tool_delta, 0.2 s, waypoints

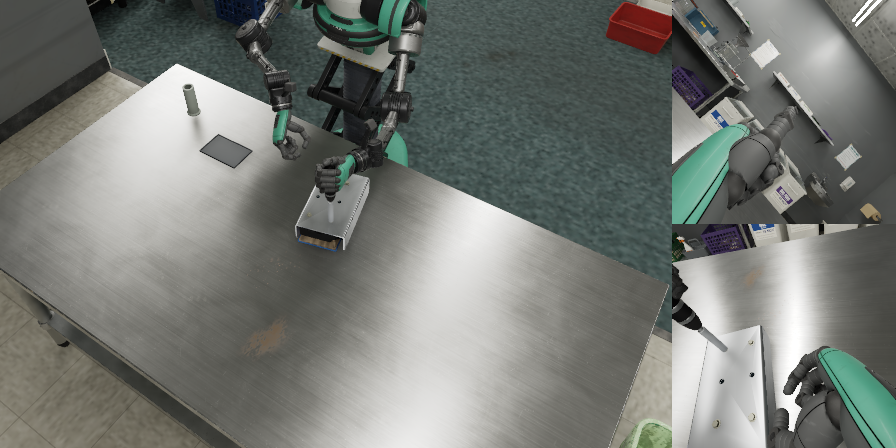R -100 1198 1250, 68 68 -27, -61 33 -71, 7, tips 17 31 106, 18 63 108, 6 43 74, -10 40 66, -21 39 60. L -81 1072 1060, -99 -12 -9, -11 18 98, 0, tips 67 -94 80, 21 -40 74, 5 -39 73, -11 -36 71, -27 -39 71. Base. Camera 1349, 0 77 63, 100 1 0

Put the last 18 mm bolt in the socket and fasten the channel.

R500501501500500500500t500500500i499500500m500500500r500500500l501500499 L494500500500501499500t496499500i500500496m500498495r500499495l500500497 B500500500
